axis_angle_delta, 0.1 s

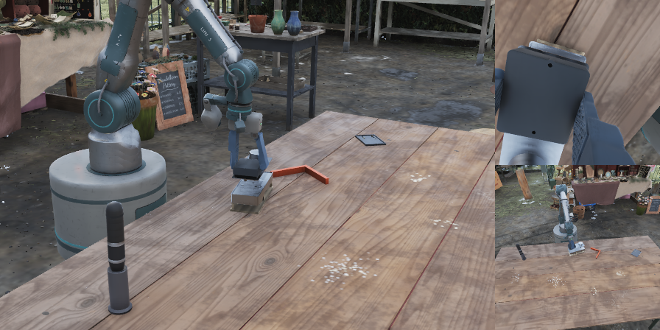R 407 65 124, -6 0 -100, -97 -25 6, 68. Base. Camera 1200 -1309 703, -45 82 -34, 87 49 1

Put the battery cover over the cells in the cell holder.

position: 0.0 0.0 -0.2; rotation: -0.98 -0.17 0.08 0.6; gripper: 5.8
base: 0.0 0.0 0.0
